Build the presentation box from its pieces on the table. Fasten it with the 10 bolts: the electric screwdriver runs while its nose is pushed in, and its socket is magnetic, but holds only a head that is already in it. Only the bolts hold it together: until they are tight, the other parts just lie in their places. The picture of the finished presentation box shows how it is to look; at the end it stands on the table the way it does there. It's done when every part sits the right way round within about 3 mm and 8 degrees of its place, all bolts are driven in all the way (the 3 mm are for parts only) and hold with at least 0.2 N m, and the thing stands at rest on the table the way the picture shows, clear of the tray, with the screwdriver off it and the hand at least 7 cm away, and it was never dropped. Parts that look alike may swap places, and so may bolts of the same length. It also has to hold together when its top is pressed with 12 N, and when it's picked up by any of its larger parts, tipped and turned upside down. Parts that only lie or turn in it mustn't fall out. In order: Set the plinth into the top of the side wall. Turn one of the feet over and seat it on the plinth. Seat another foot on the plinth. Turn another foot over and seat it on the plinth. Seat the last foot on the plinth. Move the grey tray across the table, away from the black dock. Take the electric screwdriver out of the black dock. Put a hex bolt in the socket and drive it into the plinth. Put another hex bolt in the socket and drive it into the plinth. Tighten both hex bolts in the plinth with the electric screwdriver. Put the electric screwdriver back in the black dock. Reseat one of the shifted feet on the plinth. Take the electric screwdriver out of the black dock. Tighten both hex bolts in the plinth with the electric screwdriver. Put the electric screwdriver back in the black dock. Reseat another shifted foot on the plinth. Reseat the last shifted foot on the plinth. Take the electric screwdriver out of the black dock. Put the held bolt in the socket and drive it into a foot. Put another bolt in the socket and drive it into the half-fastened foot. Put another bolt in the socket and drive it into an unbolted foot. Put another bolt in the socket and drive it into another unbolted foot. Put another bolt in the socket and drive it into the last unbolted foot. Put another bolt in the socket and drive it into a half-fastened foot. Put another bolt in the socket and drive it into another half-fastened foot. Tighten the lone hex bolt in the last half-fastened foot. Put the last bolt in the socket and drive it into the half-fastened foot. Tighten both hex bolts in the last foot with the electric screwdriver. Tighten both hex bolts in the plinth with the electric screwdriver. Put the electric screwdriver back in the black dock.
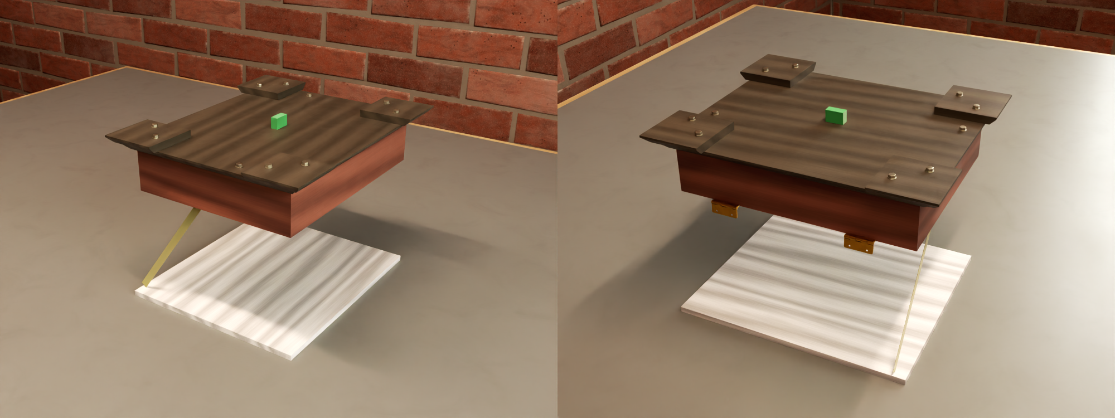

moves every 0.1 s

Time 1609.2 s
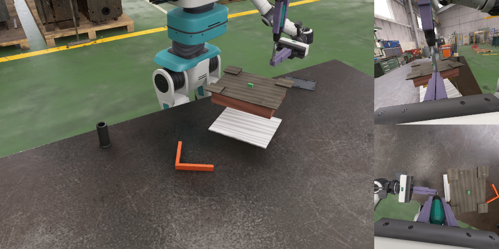C537 R587617553501600498431499427027e519559522 L586650554431513428428500569001e608642673

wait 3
R500499500
R500498500
R499496500
R498494501
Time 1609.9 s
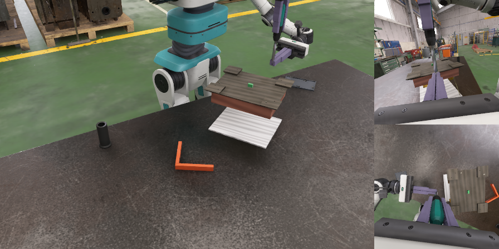C537 R586616553502600498431500427027e519559522 L586650554431513428428500569001e608642673

R498491503
R498490504
R498492504
R499495503
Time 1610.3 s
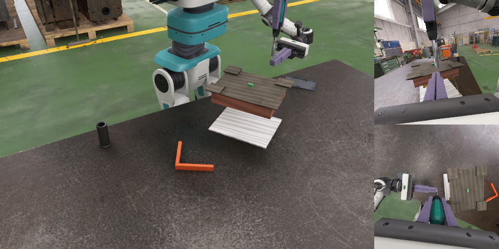C537 R585613555502600498431500427027e519557523 L586650554431513428428500569001e608642673

hold
hold
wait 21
R500501499
R501503498
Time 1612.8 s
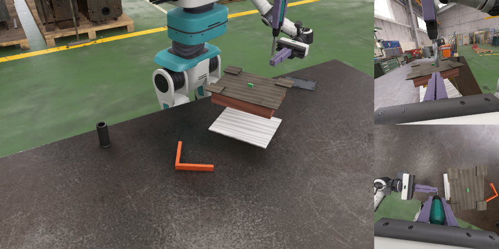C537 R586613555502600498431500427027e519557523 L586650554431513428428500569002e608642673

R502505497
R503507496
R502508497
R501506498
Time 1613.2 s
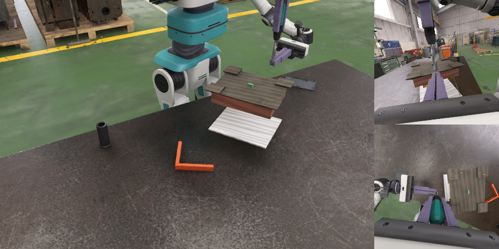C537 R587616554501600498431500427027e519559522 L586650554431513428428500569002e608642673

R500505499
R499505500
R499505500
hold
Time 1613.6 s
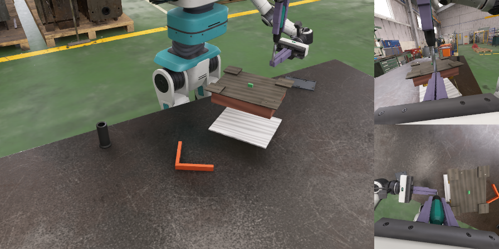C537 R587618553502600498431500427027e519560522 L586651554432514428428500569002e608642673

R500503500
hold
hold
R499503500
